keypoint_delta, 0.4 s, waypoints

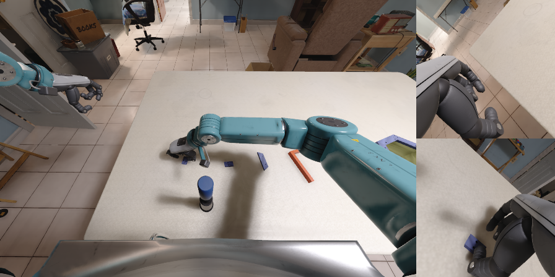R -99 503 252, 0 100 0, -98 0 19, 18, tips 17 23 107, 17 70 108, 6 43 74. L -394 332 373, 0 100 0, -19 0 -98, 19, tips 17 -24 106, 17 -71 108, 6 -44 74. Base. Head 0 55. Camera 522, 0 82 57, 100 0 0

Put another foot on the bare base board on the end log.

R519498497505501499496501501t500500500i500500500m500500499 L500500500501499504500499495t500500500i500500500m500500500 B500500500
